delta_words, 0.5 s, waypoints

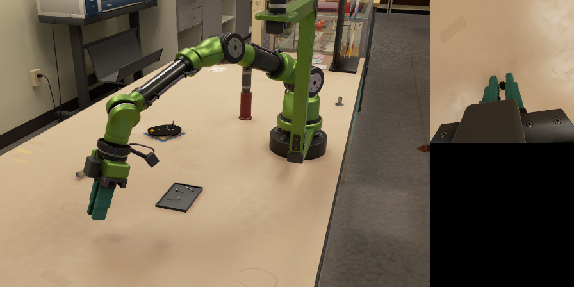R -246 521 810, -28 93 -22, -56 2 83, 15. Camera 576, 0 41 91, 100 0 0

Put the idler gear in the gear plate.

R right 37 up 15 away 136 tipaway 1 ccw 20 tipright 3 close 6
